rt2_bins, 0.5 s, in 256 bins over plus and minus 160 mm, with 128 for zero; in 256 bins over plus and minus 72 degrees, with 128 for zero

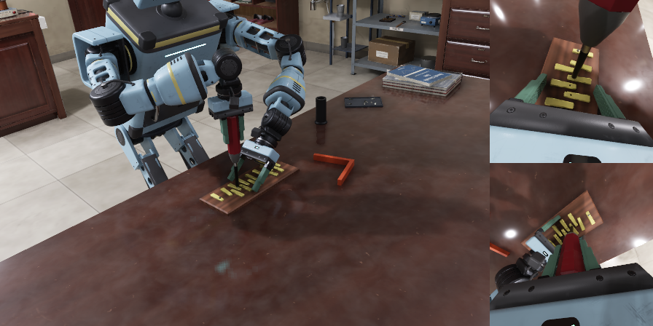R 554 -154 184, -1 -1 -100, -35 -94 1, 33. L 551 -130 27, 3 -77 -64, -100 -4 0, 90. Base. Camera 1437 -889 731, -66 58 -48, 69 72 -8

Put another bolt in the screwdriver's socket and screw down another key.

0 125 129 128 128 128 128 254 128 128 128 128 128 128 46 128 128 128
